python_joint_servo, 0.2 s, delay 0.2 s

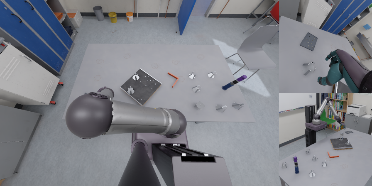R joints -94 49 -34 113 -37 -14 66, 285 442 134, 2 -2 -100, 64 77 0, 44, tips 15 6 124, 15 87 125, 6 43 74, -10 40 66, -21 39 59. Torso joints 746. Base. Camera 0 157 849, 42 0 -91, 1 -100 0
arm.servo_j([-1.637, 0.850, -0.601, 1.973, -0.653, -0.236, 1.152])
arm.gripper.move(0.044)
arm.move_thumb(0.015, 0.006, 0.124)
arm.move_index(0.015, 0.087, 0.125)
arm.move_middle(0.006, 0.043, 0.074)
arm.move_ring(-0.010, 0.040, 0.066)
arm.move_little(-0.021, 0.039, 0.059)
torso.move(0.746)
base.move(0.000, 0.000, 0.000)

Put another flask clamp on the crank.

arm.servo_j([-1.622, 0.847, -0.545, 1.915, -0.660, -0.187, 1.167])
arm.move_middle(0.006, 0.044, 0.074)
